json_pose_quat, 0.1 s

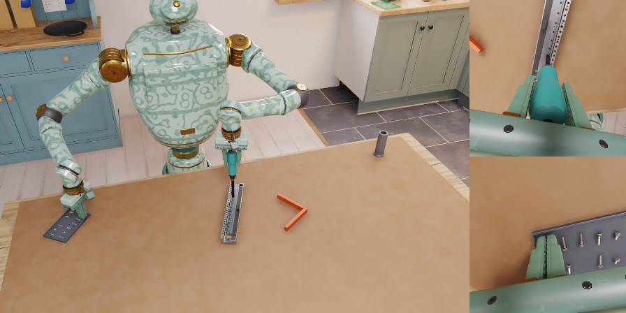R 341 -444 16, 0 0 -100, 81 -58 0, 2. L 405 119 186, -1 1 -100, -35 -94 0, 37. Base. Camera 1577 -175 1108, -78 20 -60, 26 97 -1
{"right": {"position": [0.341, -0.444, 0.016], "rotation": [0.000, 0.889, 0.458, 0.000], "gripper": 0.002}, "left": {"position": [0.405, 0.119, 0.186], "rotation": [0.003, -0.984, 0.177, 0.003], "gripper": 0.037}, "base": [0.000, 0.000, 0.000]}

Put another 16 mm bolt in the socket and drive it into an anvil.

{"right": {"position": [0.342, -0.444, 0.016], "gripper": 0.003}, "left": {"position": [0.405, 0.119, 0.181], "rotation": [0.002, -0.984, 0.177, 0.001], "gripper": 0.027}}
